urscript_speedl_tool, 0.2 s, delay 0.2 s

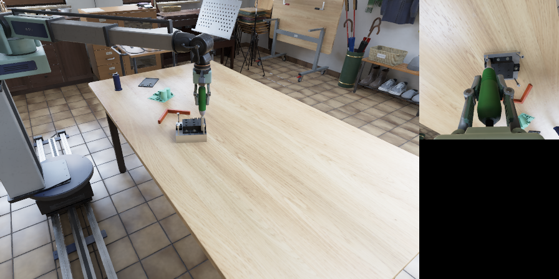R -28 477 1017, -1 100 0, -100 -1 -5, 30. Base. Camera 1428, 0 55 84, 100 -1 0

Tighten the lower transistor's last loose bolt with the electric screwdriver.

speedl(in_tool([0.000, 0.000, 0.000, 0.00, 0.00, 0.00]), a=5)
rq_move(254)
set_base([0.000, 0.000, 0.00])
